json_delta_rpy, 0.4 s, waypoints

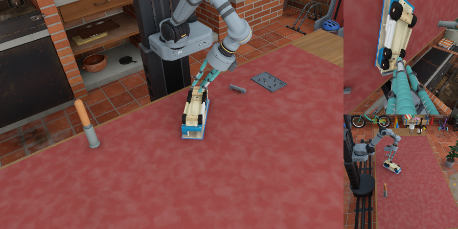R 451 -94 134, -37 -43 -83, 38 -88 29, 31. Base. Camera 1436 -639 906, -72 29 -63, 46 88 -13

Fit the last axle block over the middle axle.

{"arm": {"position": {"x": 4.3, "y": -22.3, "z": -15.9}, "rotation": {"roll": -0.6, "pitch": 0.6, "yaw": 2.2}, "grip": 0.17}}
